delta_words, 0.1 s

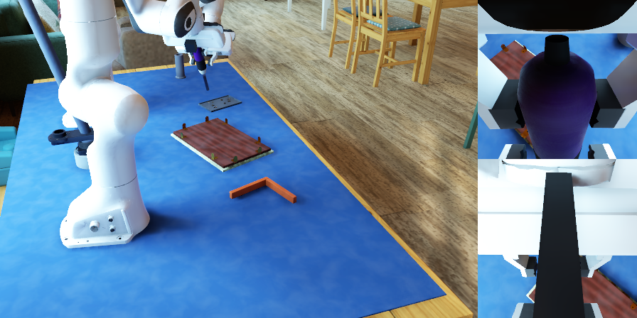R -146 474 1593, 10 88 45, 98 0 -22, 32. L -138 520 1628, -16 72 -67, -97 0 23, 50. Camera 758, -1 49 87, 100 2 0

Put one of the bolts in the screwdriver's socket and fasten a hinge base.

R up 1 tipaway 0 close 31 L right 2 up 10 away 8 open 1
